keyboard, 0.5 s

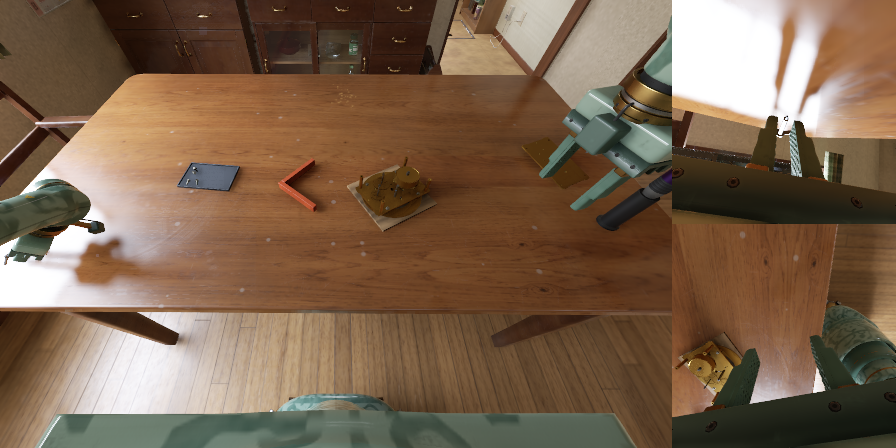R 344 286 270, 0 100 0, 25 0 -97, 56. L -706 519 284, -77 60 -21, 27 0 -96, 15. Base. Head 0 55. Camera 535, 0 82 57, 100 0 0

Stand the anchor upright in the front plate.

L> f2 x15
